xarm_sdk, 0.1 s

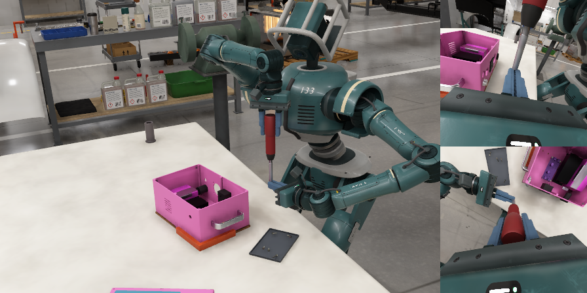R 348 116 305, 2 1 -100, 49 -87 0, 34. L 351 127 133, -9 -99 -10, -100 9 0, 2. Base. Camera 1348 1114 833, -58 -72 -38, -76 64 -5
right.set_servo_cartesian([348.2, 116.2, 304.9, 179.9, -1.2, 29.6])
right.set_gripper_position(264)
left.set_servo_cartesian([351.0, 127.1, 132.6, 177.8, -84.5, -93.0])
left.set_gripper_position(15)
base.move(0.0, 0.0, 0.0)

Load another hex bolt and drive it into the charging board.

right.set_servo_cartesian([348.2, 116.1, 304.8, 180.2, -1.2, 29.6])
right.set_gripper_position(2)
left.set_servo_cartesian([350.9, 126.9, 134.6, 177.5, -84.9, -92.7])
left.set_gripper_position(0)
base.move(0.0, 0.1, 0.0)
